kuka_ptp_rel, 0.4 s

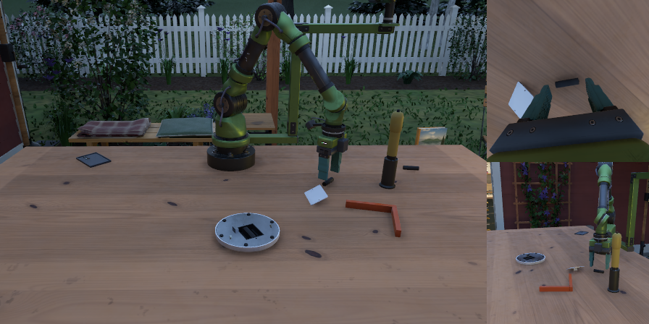R joints -53 24 7 120 -16 44 3, 181 307 40, 0 0 -100, -76 65 0, 66. Camera 1311 31 539, -92 1 -38, 1 100 0

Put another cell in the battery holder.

PTP_REL {A1 0.07, A2 0.37, A3 0.08, A4 0.48, A5 0.39, A6 -1.46, A7 0.20}
